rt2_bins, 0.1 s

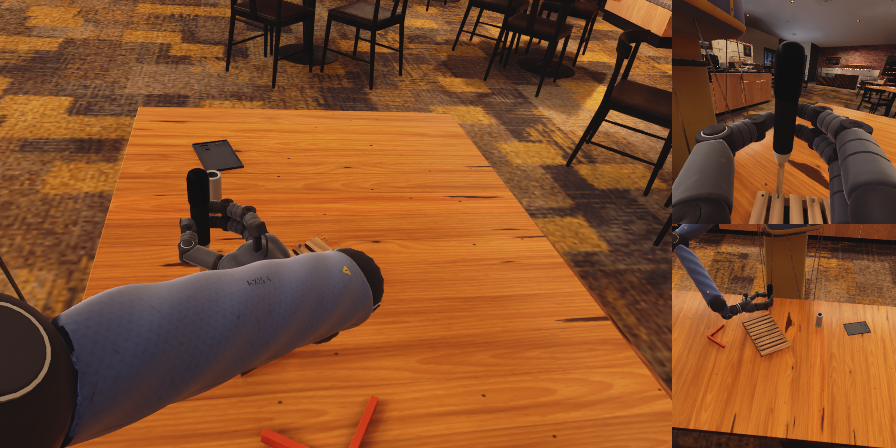R 484 -279 188, -26 96 0, 96 26 0, 23, tips 0 -22 176, 15 24 178, -15 23 178. Base. Camera 275 -962 708, 46 67 -58, 86 -50 10

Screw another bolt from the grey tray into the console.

0 126 128 128 128 128 128 242 128 128 128 128 128 128 128 128 128 128 128 128
